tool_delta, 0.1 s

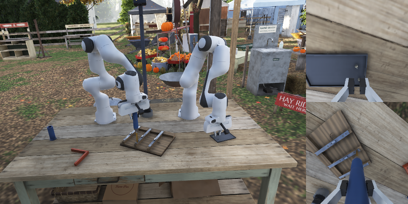R -143 569 1168, 0 100 0, -86 0 -51, 32. L 399 755 1218, 0 100 0, -95 0 -32, 9. Camera 798, -2 38 93, 100 5 0

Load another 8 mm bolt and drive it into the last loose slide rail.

R500500500500500500468 L500500500500500500501
